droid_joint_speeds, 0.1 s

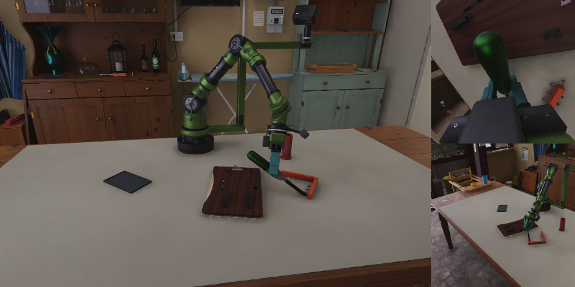R joints -64 37 -35 102 -13 40 139, 421 227 70, 38 -17 -91, -86 29 -42, 32. Camera 1257 -93 507, -92 14 -36, 15 99 0

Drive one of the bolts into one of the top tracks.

[0.01, 0.00, 0.00, -0.02, 0.00, 0.02, -0.02, 0.76]
